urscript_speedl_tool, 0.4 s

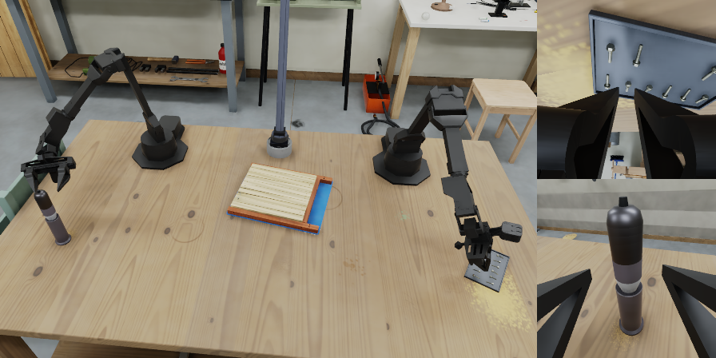R -665 839 895, 24 26 -94, -97 0 -25, 60. L 622 961 706, 46 84 -27, 45 4 89, 13. Camera 1005, 0 66 75, 100 0 0

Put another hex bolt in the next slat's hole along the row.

speedl(in_tool([0.000, 0.000, 0.000, 0.00, 0.00, 0.00]), a=5) # right
rq_move(24) # right
speedl(in_tool([-0.027, 0.003, 0.049, -0.05, 0.01, 0.06]), a=5) # left
rq_move(204) # left
